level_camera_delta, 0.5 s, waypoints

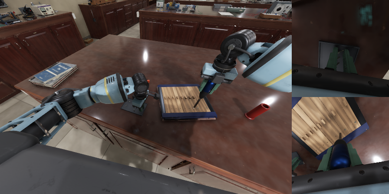R 290 334 329, -1 100 -1, 93 1 -36, 35. L -26 504 337, 0 100 0, -41 0 -91, 15. Base. Head 12 50. Camera 519, 0 76 65, 100 0 0

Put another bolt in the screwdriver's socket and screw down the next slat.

R500501501500500500490 L500502500501500500493 B500500500
